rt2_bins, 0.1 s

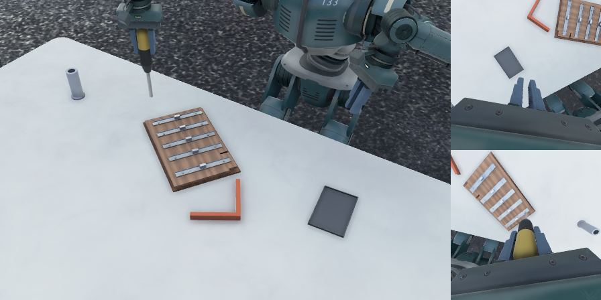R 469 -322 1056, 0 0 -100, 50 -87 -1, 33. L 384 250 1043, 24 -19 -95, -64 -77 -1, 12. Base. Camera 1266 443 1692, -62 -39 -68, -54 84 1

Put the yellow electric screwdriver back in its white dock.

0 128 128 128 128 128 128 254 128 128 128 128 128 128 228 128 116 128
